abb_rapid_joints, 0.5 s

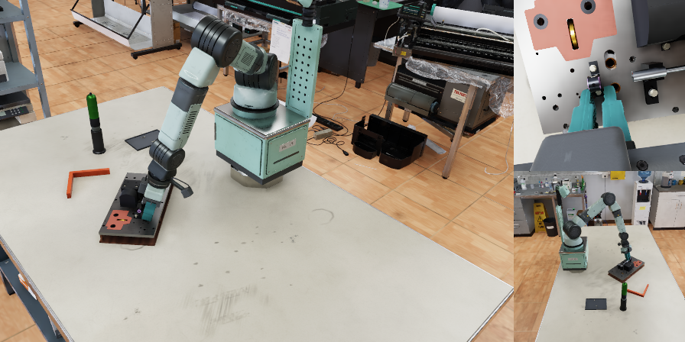R joints -30 55 -20 114 9 5 55, 458 23 54, 21 -21 -95, -70 -71 0, 12. Camera 1001 1020 933, -59 -60 -54, -74 68 5
MoveAbsJ [-30.4,54.8,-20.4,114.3,9.3,5.0,54.6], vmax, fine, tool0;
g_MoveTo 12.1;

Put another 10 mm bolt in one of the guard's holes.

MoveAbsJ [-31.3,48.9,-22.0,117.4,8.5,7.8,53.5], vmax, fine, tool0;
g_MoveTo 15.0;
